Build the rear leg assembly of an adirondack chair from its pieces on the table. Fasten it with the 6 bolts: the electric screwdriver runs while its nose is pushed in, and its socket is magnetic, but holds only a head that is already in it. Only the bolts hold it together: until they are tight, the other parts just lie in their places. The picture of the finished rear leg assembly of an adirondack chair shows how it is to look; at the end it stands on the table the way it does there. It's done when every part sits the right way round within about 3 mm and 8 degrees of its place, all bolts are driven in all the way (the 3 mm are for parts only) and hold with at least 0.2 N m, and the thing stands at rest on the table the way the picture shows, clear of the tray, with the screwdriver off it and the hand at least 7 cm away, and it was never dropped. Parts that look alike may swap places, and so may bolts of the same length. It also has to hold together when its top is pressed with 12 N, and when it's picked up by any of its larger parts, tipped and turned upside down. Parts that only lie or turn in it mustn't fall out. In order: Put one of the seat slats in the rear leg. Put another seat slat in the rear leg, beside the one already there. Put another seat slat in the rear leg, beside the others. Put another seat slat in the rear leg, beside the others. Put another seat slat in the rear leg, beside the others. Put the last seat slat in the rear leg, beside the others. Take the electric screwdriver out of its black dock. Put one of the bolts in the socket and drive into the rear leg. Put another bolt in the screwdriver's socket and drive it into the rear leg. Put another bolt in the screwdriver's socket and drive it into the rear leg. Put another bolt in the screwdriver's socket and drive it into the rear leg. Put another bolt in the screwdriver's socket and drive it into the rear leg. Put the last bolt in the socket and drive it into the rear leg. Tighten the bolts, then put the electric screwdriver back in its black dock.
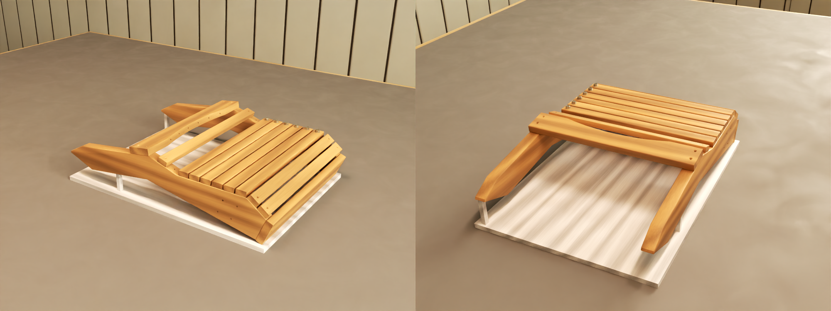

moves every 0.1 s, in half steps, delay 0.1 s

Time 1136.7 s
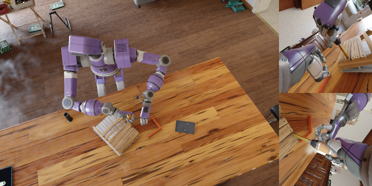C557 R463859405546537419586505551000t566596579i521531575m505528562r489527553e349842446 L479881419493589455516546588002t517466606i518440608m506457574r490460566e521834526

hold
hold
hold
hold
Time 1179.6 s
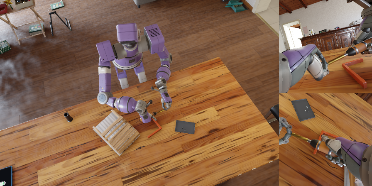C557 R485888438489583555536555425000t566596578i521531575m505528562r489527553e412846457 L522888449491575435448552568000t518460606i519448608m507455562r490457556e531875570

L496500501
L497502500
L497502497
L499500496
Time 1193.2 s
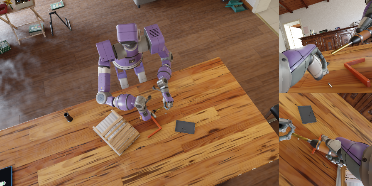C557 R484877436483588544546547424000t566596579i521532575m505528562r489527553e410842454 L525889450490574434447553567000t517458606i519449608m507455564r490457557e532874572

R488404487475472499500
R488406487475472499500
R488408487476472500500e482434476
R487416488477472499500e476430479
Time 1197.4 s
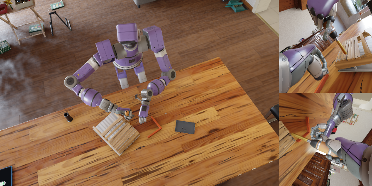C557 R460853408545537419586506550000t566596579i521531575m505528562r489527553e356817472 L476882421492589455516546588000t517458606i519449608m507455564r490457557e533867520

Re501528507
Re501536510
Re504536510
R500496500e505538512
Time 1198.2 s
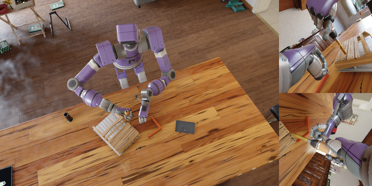C557 R460852408545537419586506551000t566596579i521531575m505528562r489527553e358831476 L476882421492589455516546588000t517458606i519449608m507455564r490457557e533868520

Re524562518
Re530566519
Re537568521
Re546570521 L500500500
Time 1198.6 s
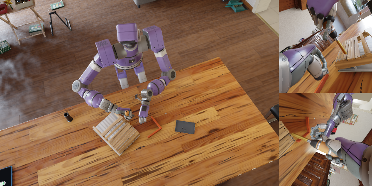C557 R460852408545537419586506551000t566596579i521531575m505528562r489527553e365847481 L476882421492589455516546588000t517458606i519449608m507455564r490457557e533868520

Re546562518
R500500500
hold
hold
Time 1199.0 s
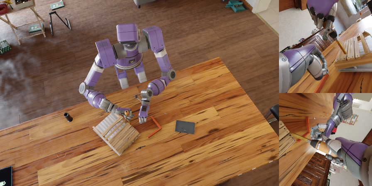C557 R460853408545537419586506551000t566596579i521531575m505528562r489527553e371855484 L476882421492589455516546588000t517458606i519449608m507455564r490457557e533868520

hold
hold
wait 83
Re482478495
Re464454487
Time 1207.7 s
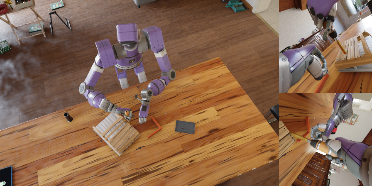C557 R460852408545537419586506550000t566596579i521531575m505528562r489527553e371854483 L476882421492589455516546588000t517458606i519449608m507455564r490457557e533868520

Re457440482
Re461440481
Re468442483
Re478458487
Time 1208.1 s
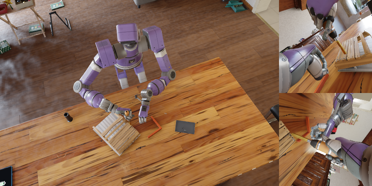C557 R460852408545537419586506550000t566596579i521532575m505528562r489527553e363844480 L476882421492589455516546588000t517458606i519449608m507455564r490457557e533868520

hold
hold
hold
hold
hold
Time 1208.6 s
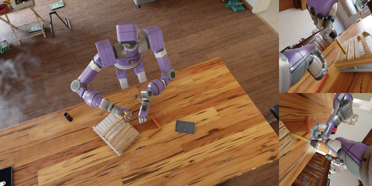C557 R460852408545537419586506551000t566596579i521532575m505528562r489527553e361839479 L476882421492589455516546588000t517458606i519449608m507455564r490457557e533868520

L501500501
R500492500 L517500507503498500500t501499499i501502498m500501501r500501502
R500482500 L537502515508496500500t501503500i500497499m500502504r500501505
R500476500503500500500 L562506525513496499500t500506501i499493500m499501508r500503507
R500478500506502500500 L580506533516496499500t500506501i499493500m499501508r500502507
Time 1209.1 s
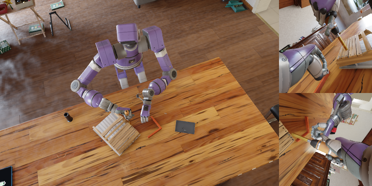C557 R460850408545537419586506551000t566596579i521532575m505528562r489527553e361838478 L483882424493591459514541590000t518461605i519446607m507457568r490459561e537867522

R500490500515506502500 L591508536519494497500m500500506e569474530
R501504499525508504500 L596508538520492498500m500500502
R503518497532510503500 L597510537520492498500m500499501
R503524497535512503500 L594512537520494498500
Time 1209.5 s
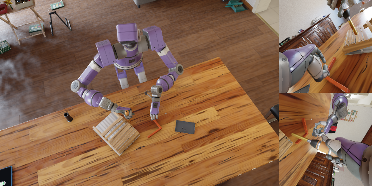C557 R460851408541549423588500547000t566596579i521532575m505528562r489527553e362837476 L502884432496596471510529595000t517465606i519442608m506457574r490460566e551861529

R501528499538512504500 L597510537519494497500
R501528499537512502500 L596510538519494497500e559460536
R501526499535512503500 L593510538520494498500
R500526500537514505500 L593508535520492498500
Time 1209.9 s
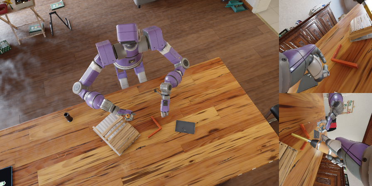C557 R460857408534567434592491539000t566596579i521532575m505528562r489527553e365838473 L520886440499598482507518598001t517465606i519441608m506456574r490460566e560856535

R500522500535516506500 L593508535518492500500
R500520500535518506500 L593508535518492500500
R499518501532518506500 L580508530517494498500
R499518501532518506500 L564504524513496497500
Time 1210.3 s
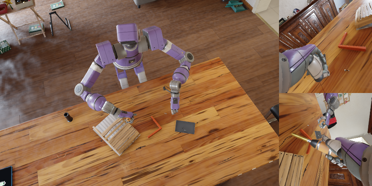C557 R460862408524582449596487525000t566596579i521532575m505528562r489527553e369839470 L539888448499600495501505600001t517465606i519441608m506456574r490460566e569848542

R499518501534518508500 L536502513507498499500
R500516500534520508500
R499516501531520507500
R497514500529522509500
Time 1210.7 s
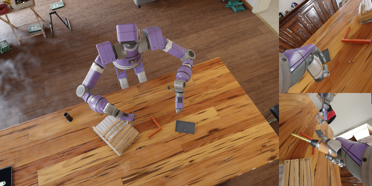C557 R459866409515593466599488509000t566596579i521532575m505528562r489527553e373839467 L545888450500600500500500600001t517465606i519441608m506456574r490460566e572844545

R496510501528524510500
R499508501529524512500
R497508503528524510500
R496508501528524510500
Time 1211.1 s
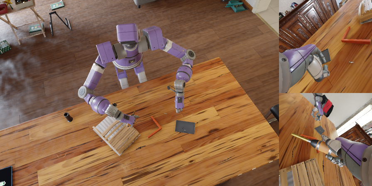C557 R458870410503599486599496488000t566596579i521532575m505528562r489527553e378839463 L545888450500600500500500600001t517465606i519441608m506456574r490460566e572844545

R496506501528524510500
R497506500526524511500
R497504500523526511500
R497500500521528511500
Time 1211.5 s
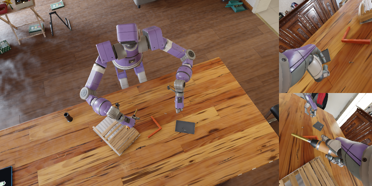C557 R457871411495600503596505473000t566596579i521532575m505528562r489527553e381838461 L545888450500600500500500600001t517465606i519441608m506456574r490460566e572844545

R494498500522530513500
R496498498522530513500
R496500498520530514500
R496500498519528512500
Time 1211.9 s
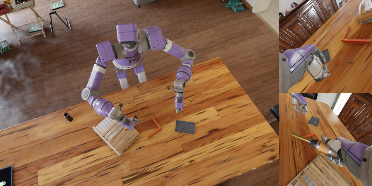C557 R456871411488597522586521453000t566596579i521532575m505528562r489527553e386836457 L545888450500600500500500600001t517465606i519441608m506456574r490460566e572844545

R494498500519530512500e513486488
R493496498518530514500
R493494495515530514500
R496492496513532515500
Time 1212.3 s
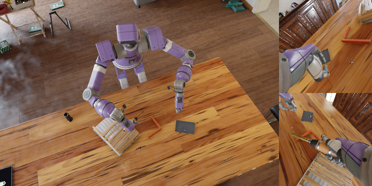C557 R454871411486592535574534441000t566596578i521532575m505528562r489527553e388834456 L545888450500600500500500600001t517465606i519441608m506456574r490460566e572844545

R496490496512532513500
R495490497513532515500
R493492495512532516500
R495492494510532515500
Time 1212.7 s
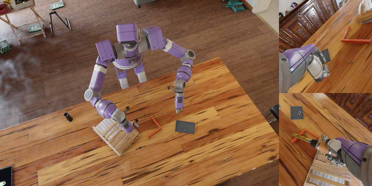C557 R453869411486587547555547430000t566596578i521532575m505528562r489527553e392833453 L545888450500600500500500600001t517465606i519441608m506456574r490460566e572844545

R496494496511526512500
R497494497508520509500
R499496499504512504500
R497496500500506503500
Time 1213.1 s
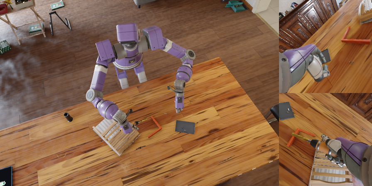C557 R453868411488583555537555426000t566596578i521532575m505528562r489527553e395831452 L545888450500600500500500600001t517465606i519441608m506456574r490460566e572844545

hold
R500498500
hold
hold
hold
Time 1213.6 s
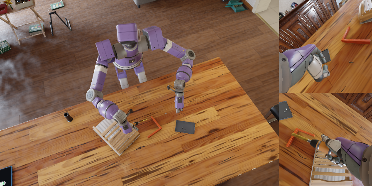C557 R452868410488583555536555425000t566596578i521532575m505528562r489527553e395831451 L545888450500600500500500600001t517465606i519441608m506456574r490460566e572844545

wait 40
Le486522502
Le471542504
Le461554505
Le457554500
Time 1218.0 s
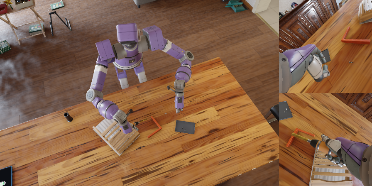C557 R452868410488583555536555425000t566596578i521532575m505528562r489527553e395831451 L545888450500600500500500600001t517465606i519441608m506456574r490460566e567851546

Le452554500
Le452548497
hold
L500502500
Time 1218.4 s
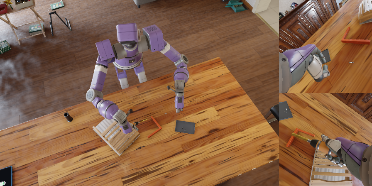C557 R452868410488583555536555425000t566596578i521532575m505528562r489527553e395831451 L545889450500600500500500600001t517465606i519441608m506456574r490460566e559860546

hold
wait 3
R511500503 L503500500500496500500
R528504510 L508500500500488500500
R551510519 L514502501499478501500
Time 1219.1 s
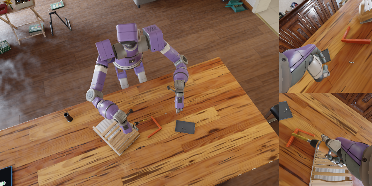C557 R454868411488583555536555425000t566596578i521532575m505528562r489527553e397831451 L545889450500600500498500600001t517465606i519441608m506456574r490460566e558860546

R574514526 L520504501496468501500
R586516530 L524504500496464501500
R592518534 L525504501496462501500
R592520534 L525504501496462501500
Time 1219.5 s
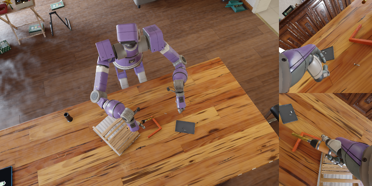C557 R466871416488582555536556425000t566596578i521532575m505528562r489527553e404834451 L549889450499600498479502598001t517465606i519441608m506456574r490460566e556862547

R593518535e564508499 L524504500496462501500
R592518534 L524504500496462501500
R592518531 L523506501496462501500
R593518532 L523506501496462501500
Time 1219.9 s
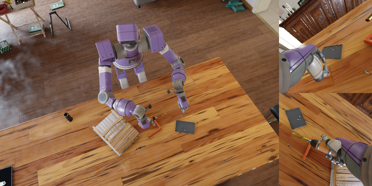C557 R485875422488582555536556425000t566596578i521532575m505528562r489527553e418836451 L554890450499600494454504589001t517465606i519441608m506456574r490460566e552865546

R589516531 L524504500496462501500
R579516529 L524504500497462500500
R564514524 L523504501497462500500
R542508514 L521504500496462501500
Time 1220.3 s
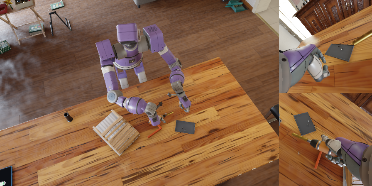C557 R505880430488582556536556425000t566596578i521532575m505528562r489527553e436836454 L560891450500600491429506570001t517465606i519441608m506456574r490460566e546869544

R519504507 L523504498496462501500
L524504500496464501500
L524504500496462501500
L523504501497462500500
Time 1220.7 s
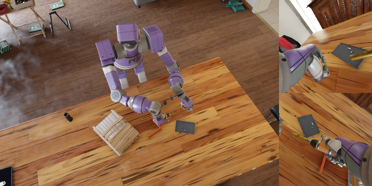C557 R509881431488582555536556425000t566596578i521532575m505528562r489527553e438836455 L565892450501599488413507549001t517465606i519441608m506456574r490460566e542871540

L521504500499462501500
L523504498497462503500
L524504500496462501500
L523504501497464500500
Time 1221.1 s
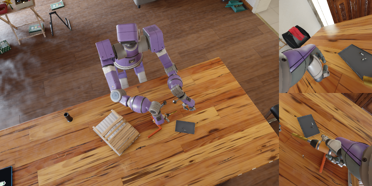C557 R509881431488583555536555425000t566596578i521532575m505528562r489527553e438836455 L569893450503599487404506526001t517465606i519441608m506456574r490460566e538871535

L523504501497464500500
L523506498496462501500
L523506498496460501500
L523506498496462501500
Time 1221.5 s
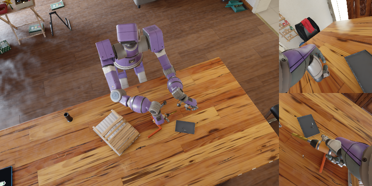C557 R509881431488583555536555425000t566596578i521532575m505528562r489527553e438836455 L575894450506599485400506496001t517465606i519441608m506456574r490460566e534871527

L524504500496462501500e496488469
L524504500496462501500
L523504501497462503500
L521504500497462503500
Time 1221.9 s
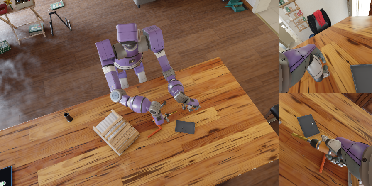C557 R509881431488583555536555425000t566596578i521532575m505528562r489527553e438836455 L580895450509598484405504469001t517465606i519441608m506456574r490460566e533868520

L523504498497462500500
L523504498497464500500
L524504500496462501500
L521504500496466501500
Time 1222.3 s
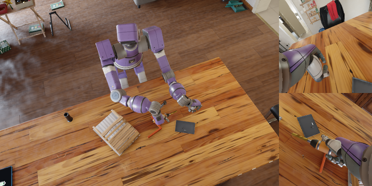C557 R509881431488583555536555425000t566596578i521532575m505528562r489527553e438836455 L584896450512598485415502447001t517465606i519441608m506456574r490460566e532865514

L518502500497472500500
L511502501499482501500
hold
hold
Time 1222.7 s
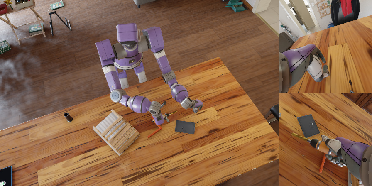C557 R509881431488583555536555425000t566596578i521532575m505528562r489527553e438836455 L588897450514598485428500431001t517465606i519441608m506456574r490460566e533860508

hold
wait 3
B500498501
B499494502
R499498499 B499491504
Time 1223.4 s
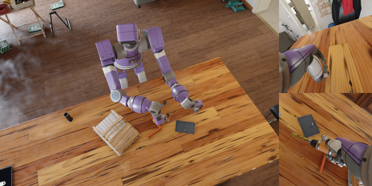C557 R509881431488582555536555425000t566596578i521532575m505528562r489527553e437836454 L588897450514598485428500431001t517465606i519441608m506456574r490460566e532860508

L497498500 B498487505
B498484506
B498480507
B497477509
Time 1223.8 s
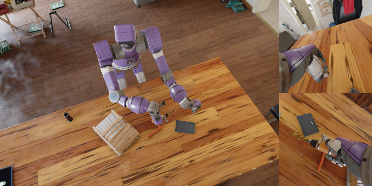C557 R506881431487582555537555426000t566596578i521532575m505528562r489527553e434836453 L584897451514598485429500430001t517465606i519441608m506456574r490460566e528860508

B497474511
B497472511
B496469512
B496466513
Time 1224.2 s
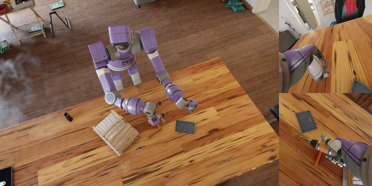C557 R498881429486582555539555427000t566596578i521532575m505528562r489527553e424836449 L576897452515598486431500428001t517465606i519441608m506456574r490460566e517860508

B496465514
B496463515
B495462515
B495460515
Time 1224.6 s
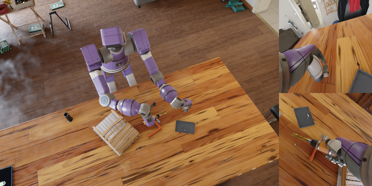C557 R490881428484582554542555428000t566596578i521532575m505528562r489527553e417836446 L567897454515598486434500425001t517465606i519441608m506456574r490460566e507860507

B495459516
R499498499500500497500 B496459516
B496459517
B495458517
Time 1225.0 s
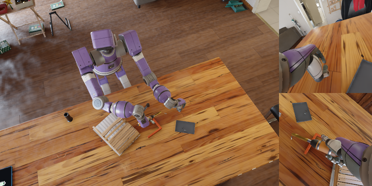C557 R478881425481583553546555431000t566596578i521532575m505528562r489527553e403836439 L553897455516598487437500422001t517465606i519441608m506456574r490460566e489860505

B495459516
R497498500 B495460515
B496461515
B496462516
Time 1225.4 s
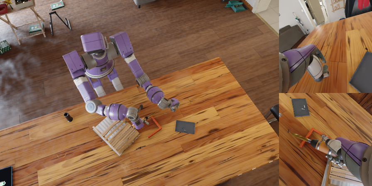C557 R468881423480583553549555432000t566596578i521532575m505528562r489527553e394836434 L543896455517598488441500420001t517465606i519441608m506456574r490460566e479860504

B496464515
B496466513
B496467512
B496469512
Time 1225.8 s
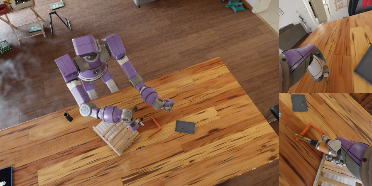C557 R458881420477583552552555435000t566596578i521532575m505528562r489527553e382836427 L531897456517598488444500417001t517465606i519441608m506456574r490460566e463860500

B497472511
B497476510
B497479508
B498482507
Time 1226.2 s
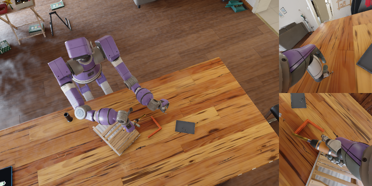C557 R452881417476583551554555436000t566596578i521532575m505528562r489527553e377836423 L524896455517598489447500415001t517465606i519441608m506456574r490460566e456860499

B498486505
B499489505
B499493503
B500496502
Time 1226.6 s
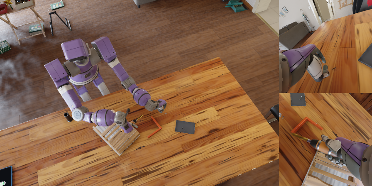C557 R448881416475583550555555437000t566596578i521532575m505528562r489527553e373836420 L519897455518598489448500414001t517465606i519441608m506456574r490460566e451860497

hold
hold
hold
hold
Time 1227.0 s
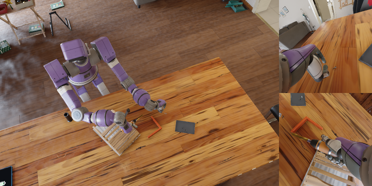C557 R448881416475583550555555437000t566596578i521532575m505528562r489527553e373836420 L519897455518598489449500414001t517465606i519441608m506456574r490460566e450860497

hold
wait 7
Le511498509
Le524494518
Le534490523
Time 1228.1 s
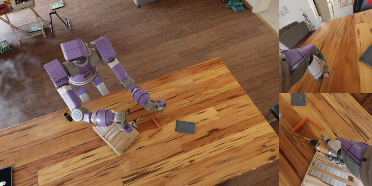C557 R448881416475583550555555437000t566596578i521532575m505528562r489527553e373836420 L519897455518598489449500414001t517465606i519441608m506456574r490460566e451860498

Le534488523
Le531488520
hold
hold
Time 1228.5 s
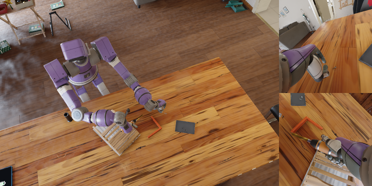C557 R448881416475583550555555437000t566596578i521532575m505528562r489527553e373836420 L519897455518598489449500414001t517465606i519441608m506456574r490460566e458858502

hold
hold
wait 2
L500516500
R499498501 L499542499
